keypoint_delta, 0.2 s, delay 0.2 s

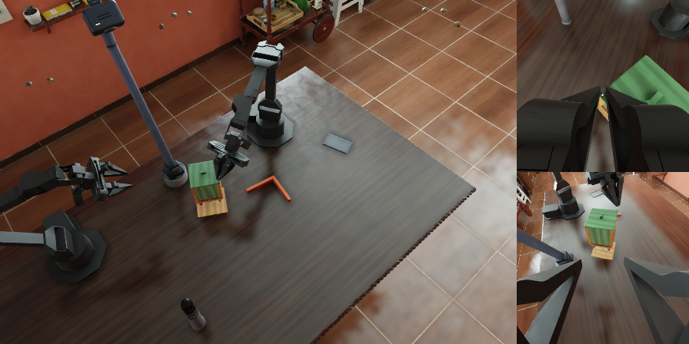R -452 993 671, 71 63 33, 42 -1 -91, 50. L -168 1085 741, -37 77 -51, -83 -3 55, 6. Camera 1317, -3 82 57, 100 3 0

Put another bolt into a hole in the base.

R500500500498501504502501496 L499502501504500497496499502
